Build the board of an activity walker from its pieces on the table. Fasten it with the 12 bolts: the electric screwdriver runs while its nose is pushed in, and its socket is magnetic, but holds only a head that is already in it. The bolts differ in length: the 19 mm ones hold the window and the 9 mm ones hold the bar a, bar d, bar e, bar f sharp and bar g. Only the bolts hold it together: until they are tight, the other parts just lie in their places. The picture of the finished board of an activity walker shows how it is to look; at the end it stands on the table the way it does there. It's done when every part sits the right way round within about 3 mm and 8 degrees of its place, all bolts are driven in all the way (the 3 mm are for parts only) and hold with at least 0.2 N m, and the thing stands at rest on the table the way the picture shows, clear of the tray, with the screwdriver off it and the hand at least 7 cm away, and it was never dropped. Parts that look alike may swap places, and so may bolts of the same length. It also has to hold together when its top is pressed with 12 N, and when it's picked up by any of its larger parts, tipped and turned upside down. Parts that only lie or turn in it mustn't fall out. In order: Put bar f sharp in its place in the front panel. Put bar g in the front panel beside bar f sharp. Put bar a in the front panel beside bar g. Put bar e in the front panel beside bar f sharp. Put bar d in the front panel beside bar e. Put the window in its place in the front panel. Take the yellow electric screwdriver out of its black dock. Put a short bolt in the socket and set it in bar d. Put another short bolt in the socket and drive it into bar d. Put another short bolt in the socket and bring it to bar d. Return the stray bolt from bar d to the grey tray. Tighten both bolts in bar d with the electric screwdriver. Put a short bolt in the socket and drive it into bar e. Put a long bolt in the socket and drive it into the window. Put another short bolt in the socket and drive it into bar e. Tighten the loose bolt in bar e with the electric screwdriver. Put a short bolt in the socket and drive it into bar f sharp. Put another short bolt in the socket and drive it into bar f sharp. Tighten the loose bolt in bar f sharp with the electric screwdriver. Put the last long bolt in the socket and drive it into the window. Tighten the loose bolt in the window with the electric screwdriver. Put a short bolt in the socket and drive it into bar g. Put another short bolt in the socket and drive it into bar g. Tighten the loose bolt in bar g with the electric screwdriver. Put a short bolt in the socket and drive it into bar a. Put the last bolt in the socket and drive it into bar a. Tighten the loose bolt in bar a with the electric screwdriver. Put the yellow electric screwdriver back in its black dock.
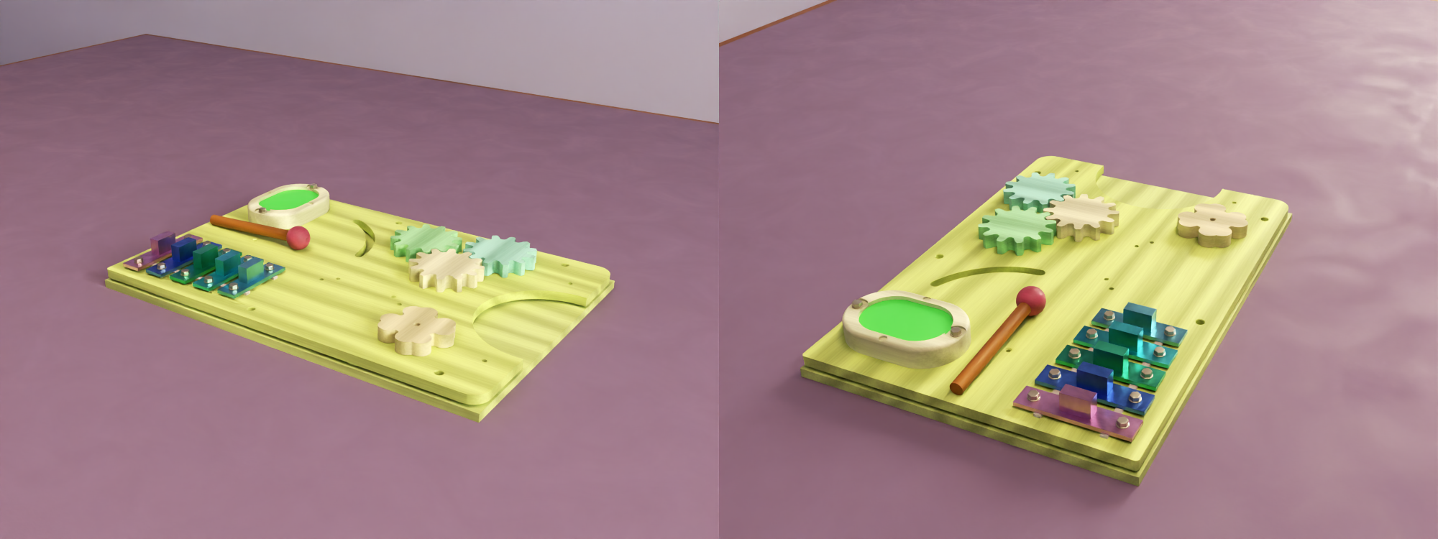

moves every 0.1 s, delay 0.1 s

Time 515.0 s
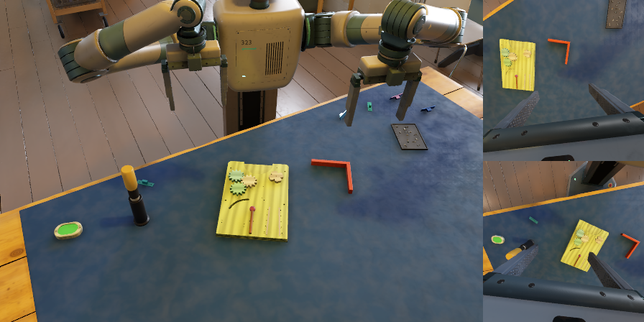C544 R470658476500600500599500516128e396629489 L584655456500600500599500516128e637620514

R500499501 L500499501
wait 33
L500500502
R500500502
Re498497499 Le502497498
hold
Re497493498 Le504493498
hold
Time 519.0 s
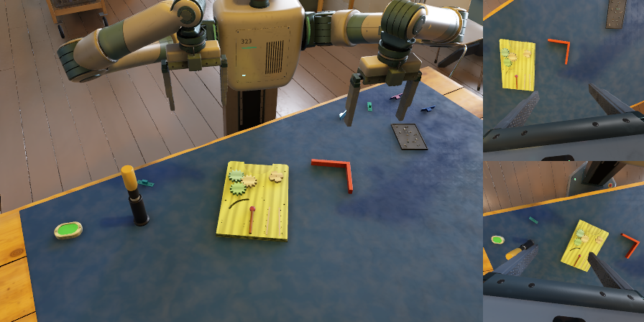C544 R470658476500600500599500516128e395628489 L584655456500600500599500516128e638619514

Re497492498 Le504492498
R501500501 L500501501e505492498
hold
Re496491499 Le505490498
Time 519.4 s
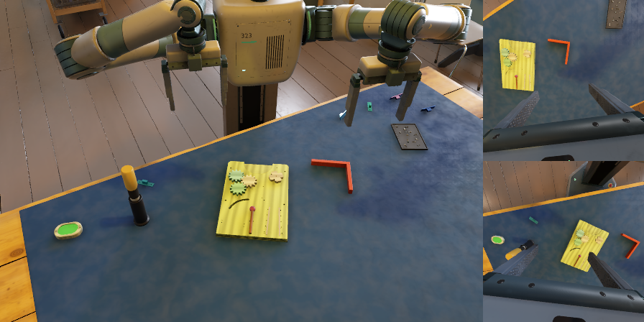C544 R470658476500600500599500516128e394626489 L584655456500600500599500516128e639616514

Re496491499 Le505489498
R500499501e495488499 Le506487498
Re495488499 Le506487498
Re495489499 Le506488498
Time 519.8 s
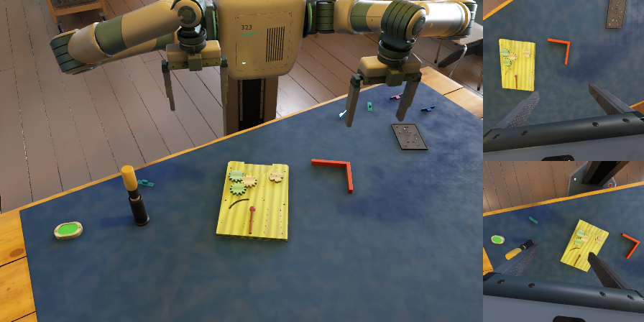C544 R470658476500600500599500516128e393622489 L584656456500600500599500516128e641613514

Re495488499 Le505487498
Re496488500 Le505487498
Re496487500 Le504487498
Re496487500 Le504487498
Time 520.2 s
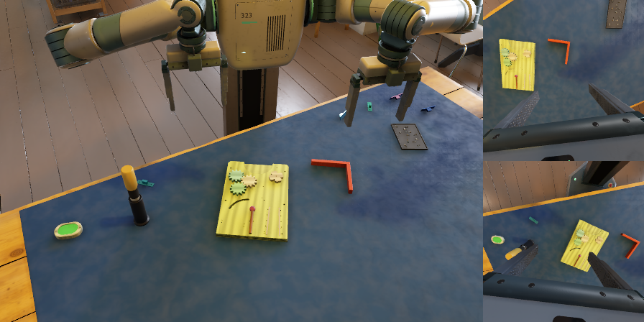C544 R470658476500600500599500516128e391618489 L584656456500600500599500516128e643608513

Re496487500 Le504486498
Re497487500 Le504486498
Re497487500 Le503486498
Re497486501 Le503486498
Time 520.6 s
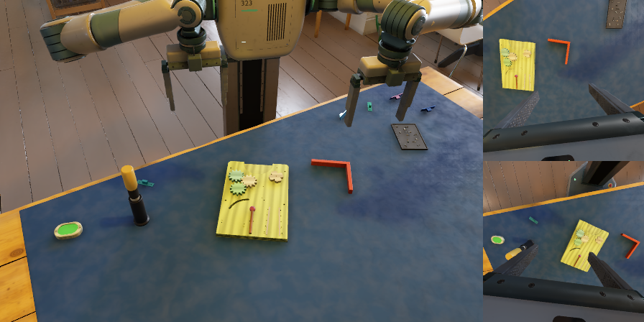C544 R470658476500600500599500516128e389614489 L584656456500600500599500516128e645603513

Re497486501 Le502486498
Le502487498
Le502487499
Re498488501
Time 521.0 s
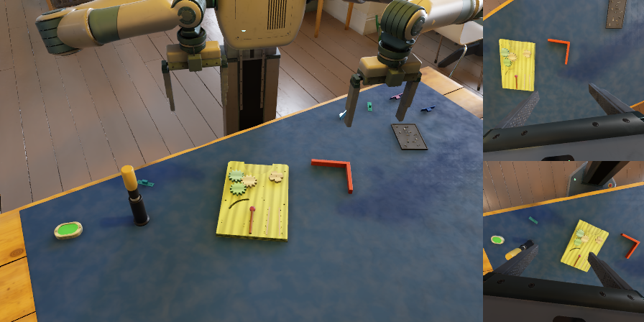C544 R470658476500600500599500516128e388609490 L584656456500600500599500516128e646598513

Le501488499
hold
Re499490501 Le501489498
L500498501
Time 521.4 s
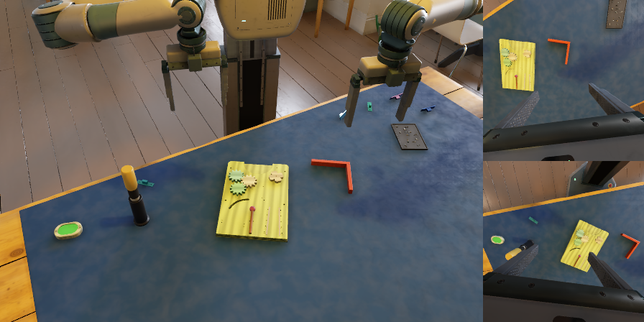C544 R470658476500600500599500516128e387605490 L584656456500600500599500516128e646594513

Re500489501 Le500488498
R500498501
Re500490501 Le500491498
hold
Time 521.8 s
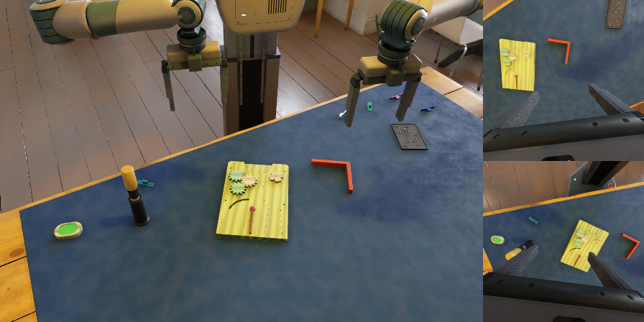C544 R470658476500600500599500516128e387602491 L584655456500600500599500516128e647591513

hold
Re501495500 L501499502e500495498
hold
hold
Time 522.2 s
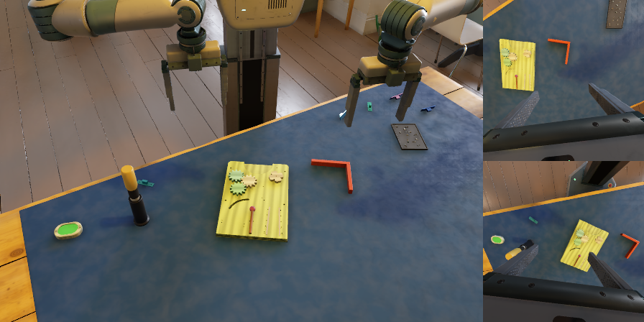C544 R470658476500600500599500516128e387600491 L584656456500600500599500516128e647590513

hold
hold
hold
hold
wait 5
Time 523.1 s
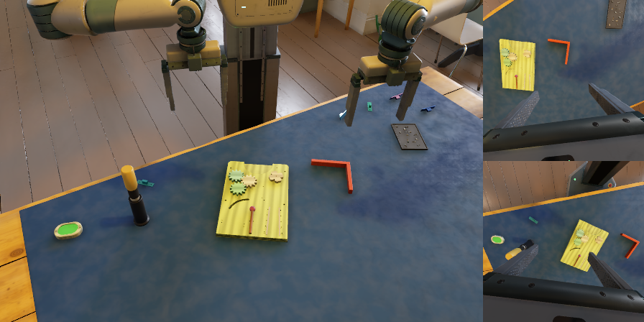C544 R470658476500600500599500516128e387599491 L584655456500600500599500516128e647588513

L500499501
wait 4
B501496500
B505484500
B510469500
B514457500
B516454500
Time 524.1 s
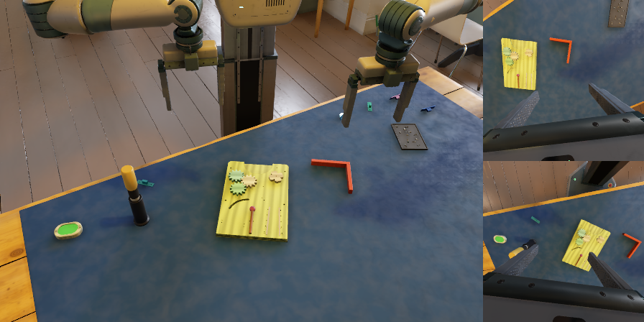C544 R466657474499600500599501516128e381599488 L580655454499600500599501516128e641588510

B514459500
B510471500
hold
hold
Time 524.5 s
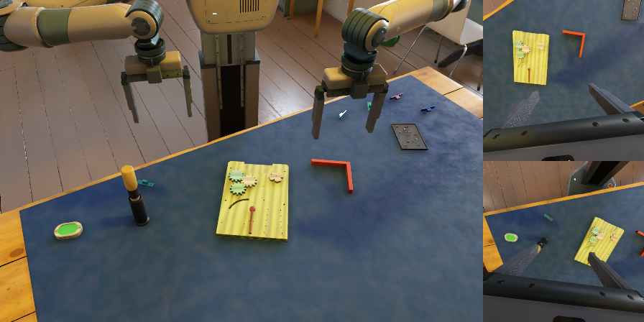C544 R446659464501600501599499516128e365599480 L560656443501600500599499516128e625588502

hold
hold
hold
hold
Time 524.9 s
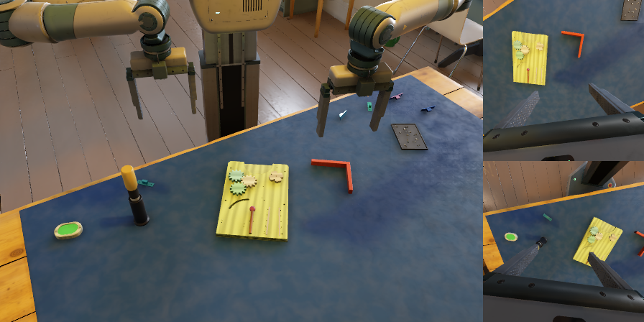C544 R450657466500600500599500517128e366599480 L564655445499600500599501516128e626588502

hold
hold
hold
hold
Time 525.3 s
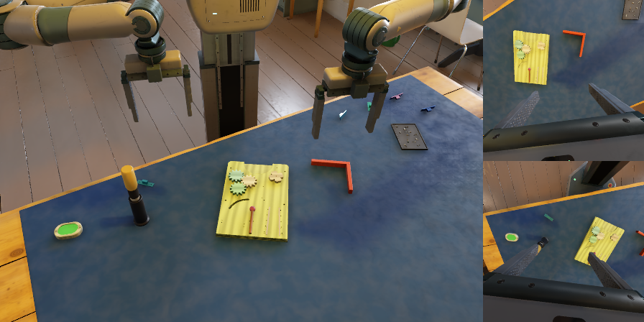C544 R448658465500600500599500516128e365599480 L561655444500600500599500516128e625588501

hold
hold
hold
hold
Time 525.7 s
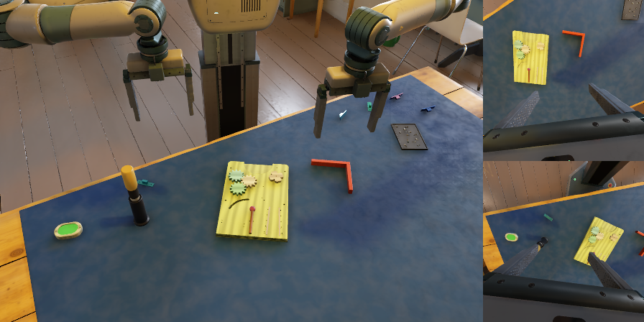C544 R449658465500600500599500516128e365599480 L562655444500600500599500516128e625588502

hold
hold
L501499502500500500460
L502501504500501500460
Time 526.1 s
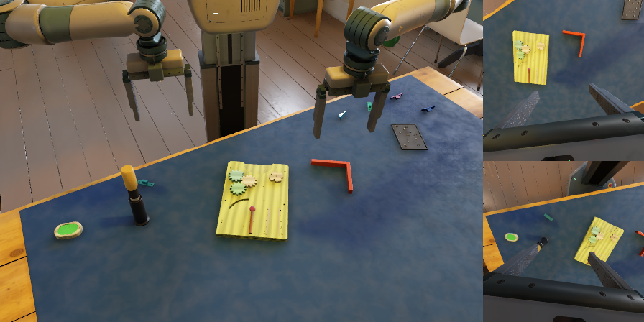C544 R448658465500600500599500516128e365599480 L562655444500600500599500516128e625588502

L504503509500503500460
L508509519500507500485
L514514530500511500500
L521520542500515500500
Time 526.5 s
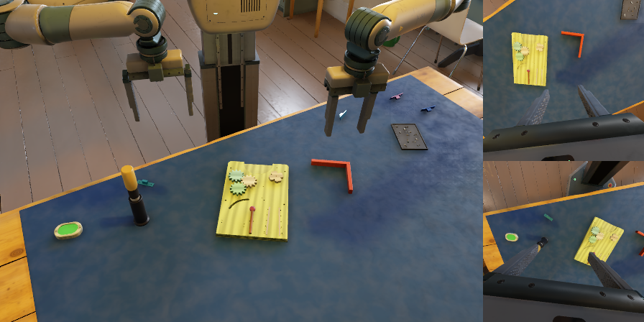C544 R448658465500600500599500516128e365599480 L563656446500600500599500513073e627589503

L526525551500519500500
L528527557500521500500
L528528559500522500500
L526527559500522500500e532512547
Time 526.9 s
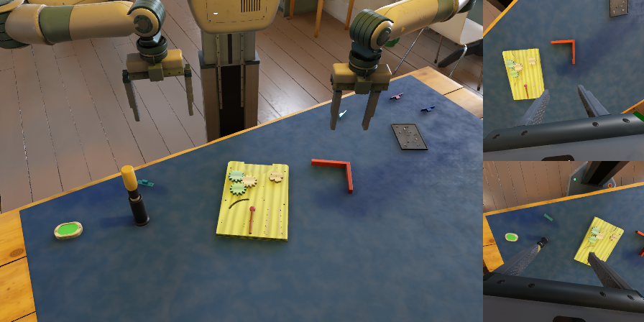C544 R448658465500600500599500516128e365599480 L571664461500600500600500494073e637594514

Re501501499 L526527559501522500500
L526527560501522500500e528510551
Re501504499 L527529561501522500500
L528527562500522500500
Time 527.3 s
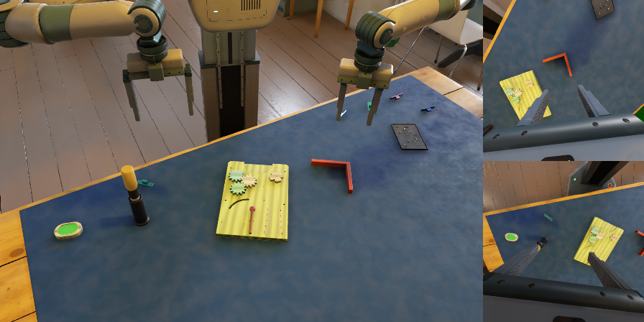C544 R449658465500600500599500516128e365599480 L579673479500600499595500470073e647598530

L528529562500522500500
L528528561501522500500
L527528561501522500500
L527528561501522500500
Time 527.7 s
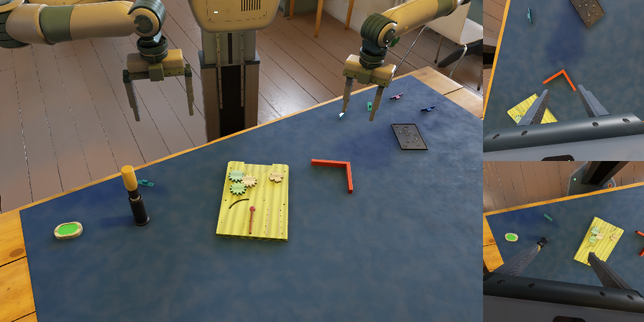C544 R449657465500600500599500516128e365599480 L589683499500600499585500447073e655602550

L527528561500522500500
L528528561500522500500
L528529560500522500500
L528529560500522500500
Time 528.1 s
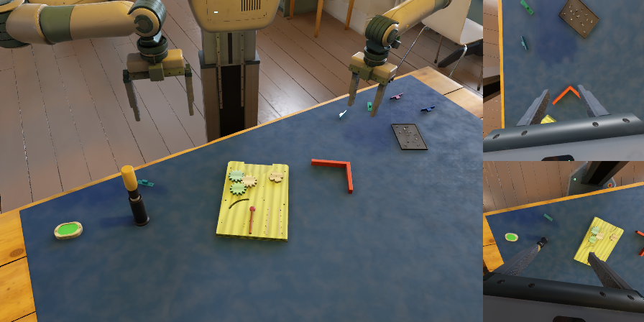C544 R449657465500600500599500516128e365599480 L598692518500600500569500428073e660602572

L529529560500522500500
L529528560500522500500e494487565
L528527560500522500500
L527527560500522499500e489485556
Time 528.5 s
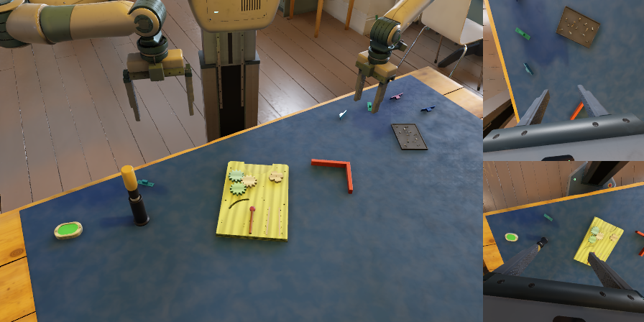C544 R449658465500600500599500516128e365599480 L608702537499600500549500413073e659599594

Re501498499 L526527560500522499500
L526527559500522500500
L526526559500522500500e488480537
Re500499500 L527527559500522500500
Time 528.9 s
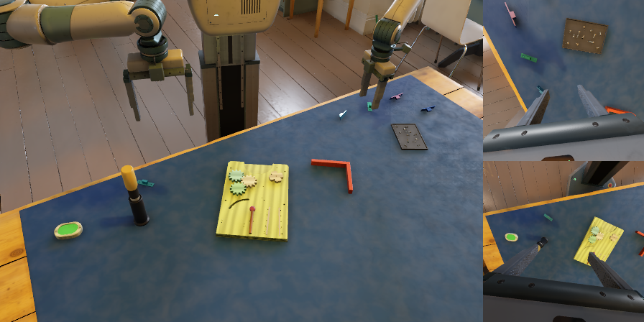C544 R449657465500600500599500516128e365599480 L617711555500600500526500404073e656593611

L527528559500522500500
L526531558500522500500
L525529556500521499500
L522530548500518499500
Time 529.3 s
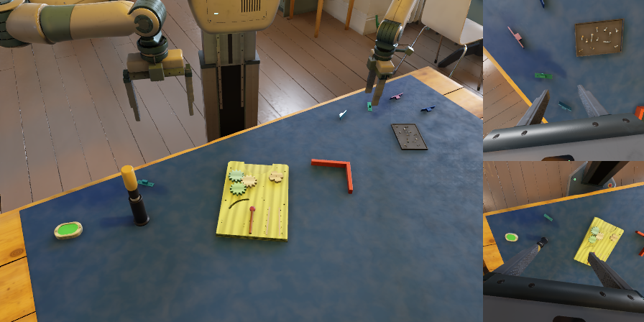C544 R449658465500600500599500516128e365599480 L626721574499600500502500400073e652587621

L518530537500513499500e507503483
L511528524500509500500
L505524513
L502517506e507512481
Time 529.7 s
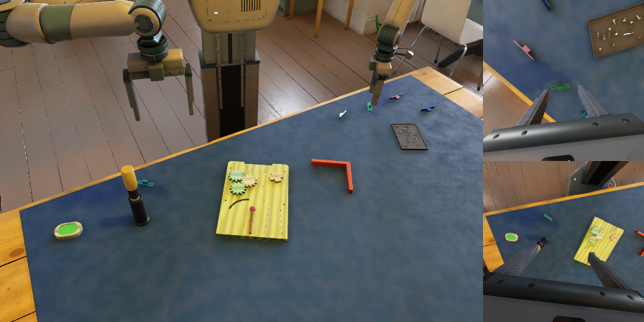C544 R449657465500600500599500516128e365599480 L632731587500600500485500401073e653587618

L500509502
L499503502
hold
hold
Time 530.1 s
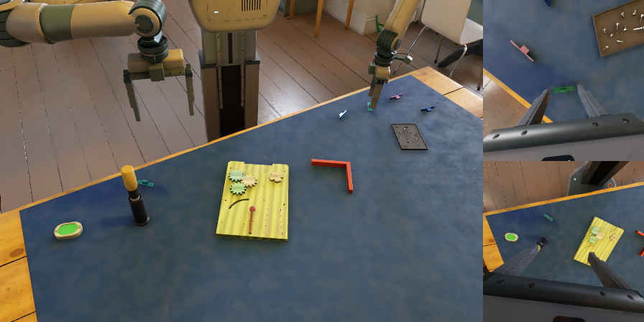C544 R449658465500600500599500516128e365599480 L633735588500600500483500401073e655590613

hold
hold
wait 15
L499500501500500500460
L499501501500500500460
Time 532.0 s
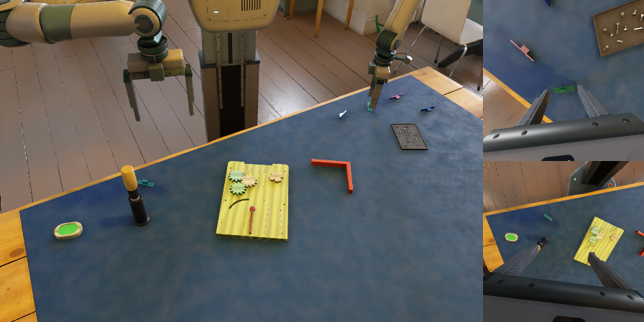C544 R449657465500600500599500516128e365599480 L633735588500600500483500401073e655590613

L498504501500501500475
L497506501
L497507501500502499500
L498507501e504507487
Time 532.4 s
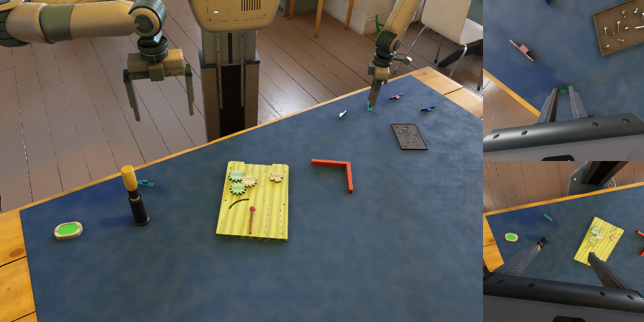C544 R449657465500600500599500516128e365599480 L632736588500600500482500402028e655591612

Re501502500 L499506501
L499506501
L498506500
L498505500
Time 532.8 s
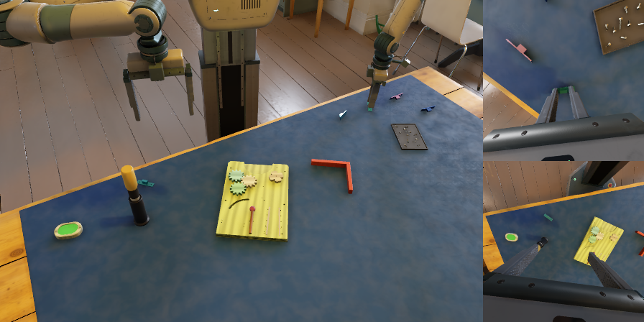C544 R449657465500600500599500516128e365599480 L632739588500600500481500402028e657593608

L498503501
hold
L499500501
hold
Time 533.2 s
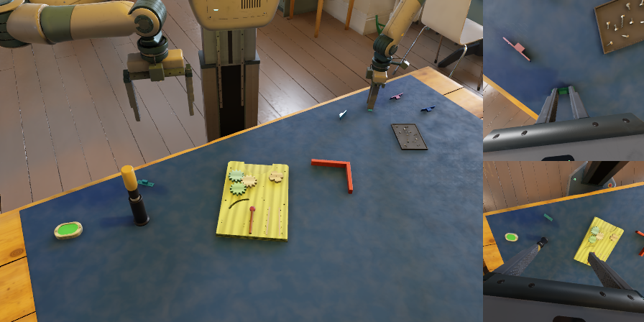C544 R449658465500600500599500516128e365599480 L632740588500600500481500402028e657594606

L499499500500500500472
hold
hold
hold
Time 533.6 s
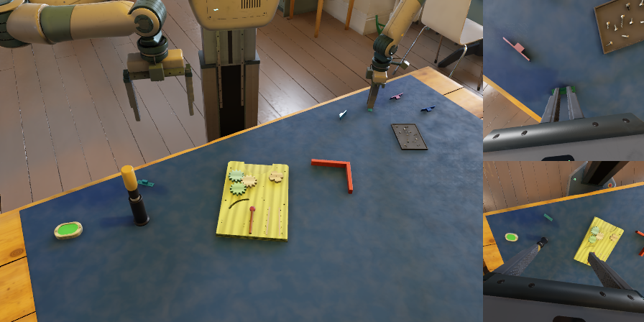C544 R449657465500600500599500516128e365599480 L632740588500600500481500402017e657594606

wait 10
L499498501
L499493501
L498485500e498488506
L494472495500498500500e497478510
Re500501500 L489464486500495500500
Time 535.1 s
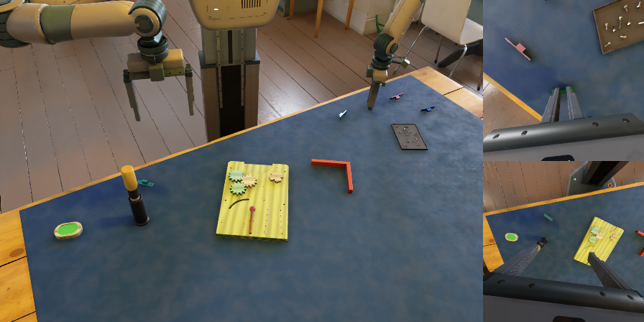C544 R449657465500600500599500516128e365599480 L632738588500600500481500402017e657593608

L478468470500490500500e499487503
L468477457500486500500
L460486447500483500500
L458494442500482500500e509532463
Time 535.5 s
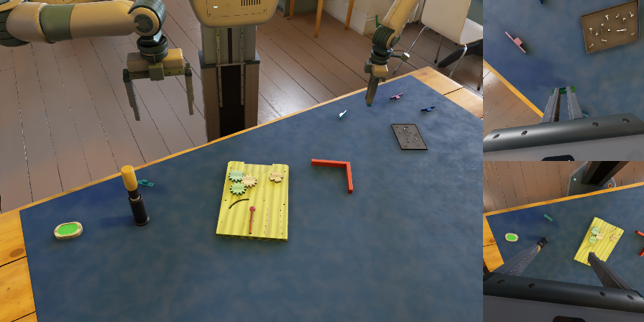C544 R449657465500600500599500516128e365598480 L625728579500600500492500400017e656588610

L458498441500481500500
L458499441500481500500
L457499442500481500500e504540446
L456500441500481500500
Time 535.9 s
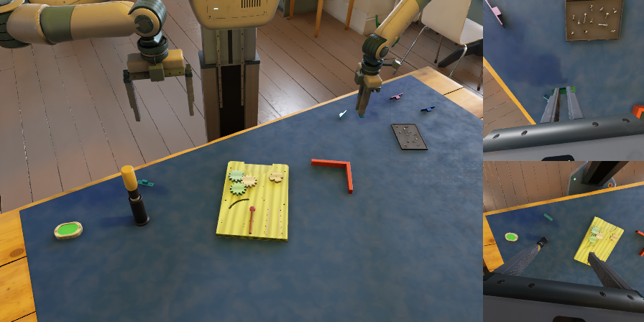C544 R449657465500600500599500516128e365599480 L611728560500600501513501401017e659598597

L455500441500481500500
L454499440500482500500e493540434
L454498440499482500500
L455498441499482500500
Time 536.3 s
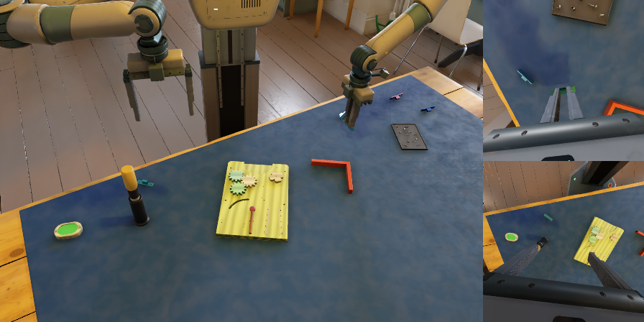C544 R449657465500600500599500516128e365599480 L597728540500600501534501406017e658612577

L455498442499481500500
L456498442500481500500e478529433
L457499442500481500500
L458499441500481500500
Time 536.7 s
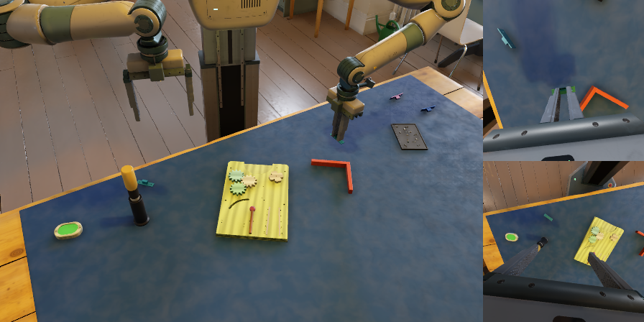C544 R449658465500600500599500516128e365599480 L583727521500600501553501415017e653623556

L458499442500481500500
L458498441499481500500
L456497441499481500500e463518443
L455497441499481500500
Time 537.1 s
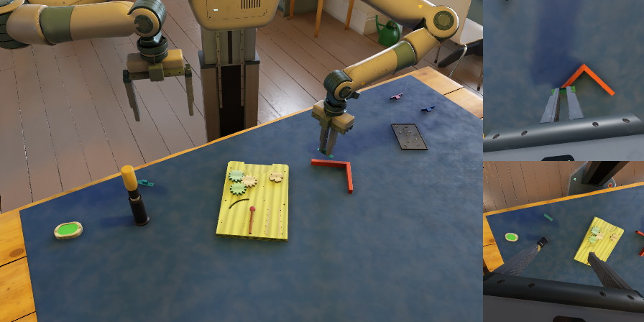C544 R449658465500600500599500516128e365599480 L569727502500600501570501428017e643630537

L455498440499481500500
L457499440499481500500
L458500440499481500500
L458499441499481500500
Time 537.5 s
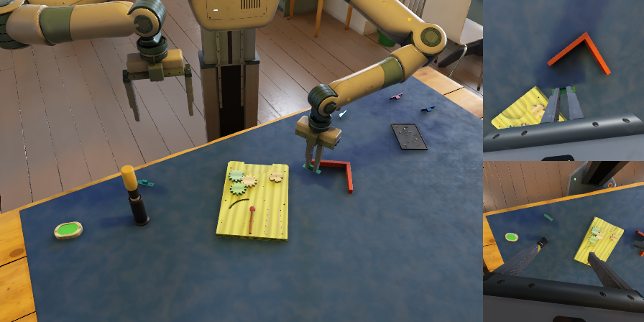C544 R448658465500600500599500516128e365599480 L555727483500600501583500445017e630636520

L456499441499481500500e450509457
L456499442499481500500
L455499441499482500500
L456498442499482501500
